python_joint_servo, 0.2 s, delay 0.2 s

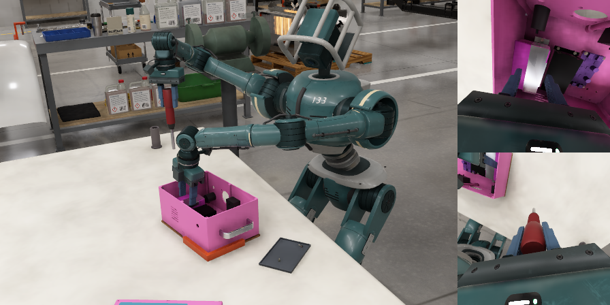R joints 133 60 -104 93 -67 111 5, 420 -341 328, 1 2 -100, 50 -87 -1, 34. L joints 95 -10 -102 50 -72 75 -126, 520 -128 89, -1 -17 -98, 6 98 -17, 48. Torso joints 287. Base. Camera 1348 1114 833, -58 -72 -38, -76 64 -5
right.servo_j([2.321, 1.040, -1.818, 1.619, -1.168, 1.930, 0.092])
right.gripper.move(0.034)
left.servo_j([1.661, -0.183, -1.784, 0.864, -1.250, 1.311, -2.196])
left.gripper.move(0.048)
torso.move(0.287)
base.move(0.000, 0.000, 0.000)

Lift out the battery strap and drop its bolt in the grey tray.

right.servo_j([2.322, 1.039, -1.817, 1.618, -1.167, 1.932, 0.092])
right.gripper.move(0.000)
left.servo_j([1.658, -0.179, -1.787, 0.873, -1.253, 1.304, -2.188])
